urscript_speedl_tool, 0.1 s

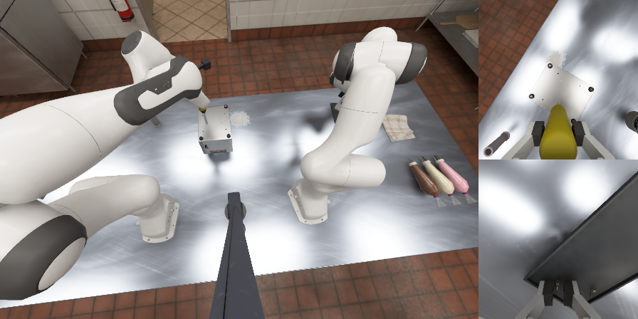R 628 868 728, 0 100 0, -73 0 -68, 12. L -154 533 503, 37 89 27, 59 0 -81, 32. Camera 889, 0 92 39, 100 0 0

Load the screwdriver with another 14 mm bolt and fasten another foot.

speedl(in_tool([0.007, -0.009, 0.002, 0.00, 0.00, 0.00]), a=5) # right
rq_move(255) # right
speedl(in_tool([-0.007, -0.002, 0.004, 0.00, 0.00, 0.00]), a=5) # left
rq_move(255) # left
